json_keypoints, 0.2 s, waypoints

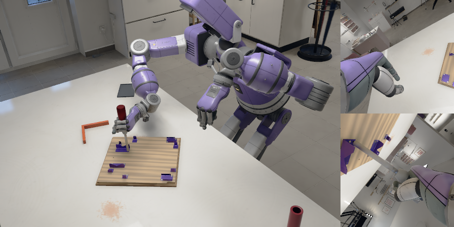R 663 -85 154, 92 -39 -3, 39 92 -3, 0, tips 35 64 102, 20 41 64, 5 40 64, -10 38 59. L 470 331 319, 0 0 -100, -97 -25 0, 5, tips 15 -32 124, 15 -62 125, 7 -44 74, -10 -41 66. Base. Camera 1051 1084 983, -43 -72 -55, -84 54 -6
{"right": {"points": [552.3, -38.3, 157.1, 659.0, -94.2, 154.2, 666.7, -75.8, 153.6], "thumb": [34.9, 64.4, 102.1], "index": [20.4, 40.9, 64.0], "middle": [5.3, 40.2, 63.9], "ring": [-10.0, 37.7, 58.5]}, "left": {"points": [470.4, 330.8, 439.2, 458.1, 327.5, 319.2, 482.7, 334.0, 319.2], "thumb": [15.0, -32.3, 124.2], "index": [15.4, -61.6, 125.1], "middle": [6.7, -43.8, 74.0], "ring": [-9.8, -40.5, 66.2]}, "base": [0.0, 0.0, 0.000]}

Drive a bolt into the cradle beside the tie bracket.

{"right": {"points": [550.7, -38.2, 147.4, 657.4, -94.0, 143.7, 665.1, -75.5, 143.1], "thumb": [34.5, 64.5, 102.0], "index": [20.6, 47.9, 59.1], "middle": [5.2, 47.2, 60.0], "ring": [-10.1, 38.6, 56.2]}, "left": {"points": [470.8, 330.6, 439.1, 458.5, 327.4, 319.1, 483.0, 333.8, 319.1], "thumb": [15.2, -31.6, 124.1], "middle": [6.7, -43.7, 74.0], "ring": [-9.8, -40.6, 65.7]}, "base": [-0.1, 0.1, 0.000]}
